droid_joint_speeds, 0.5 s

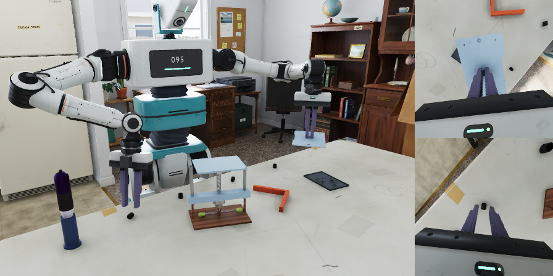R joints 79 55 -116 131 -129 75 -54, 328 -247 49, 15 -13 -98, 65 76 0, 30. L joints 5 77 0 111 -101 100 -23, 359 458 183, -1 1 -100, -69 -72 0, 8. Torso joints 400. Base. Camera 1258 -416 542, -86 41 -29, 44 90 -2

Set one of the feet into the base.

[-0.03, -0.01, -0.01, -0.03, -0.03, -0.02, 0.01, 0.76, 1.21, -0.44, -1.01, 0.19, -0.02, 0.37, 0.15, 1.00, 0.011, 0.000, 0.000, 0.000]
